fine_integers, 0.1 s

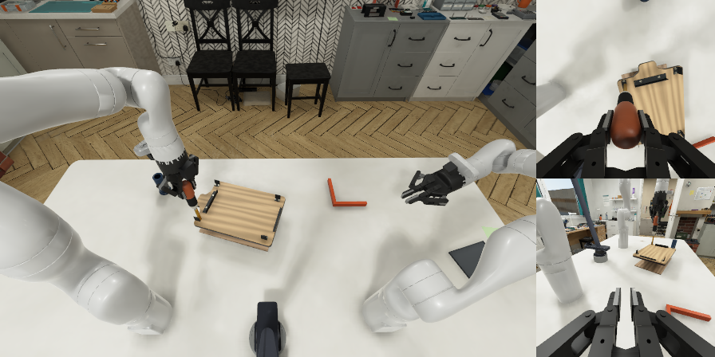R 345 -446 968, -31 92 -23, 95 32 0, 13. L 339 230 1024, -1 -3 -100, 86 -51 1, 34. Camera -84 -1 1581, 63 -1 -77, -1 -100 0
34479,-44610,96771,-11015,-15455,-8730,1299,33936,23040,102445,27150,15367,-285,3379

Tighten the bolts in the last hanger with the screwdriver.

34488,-44598,96773,-11005,-15448,-8738,1300,33933,23043,102045,27115,15346,-278,0
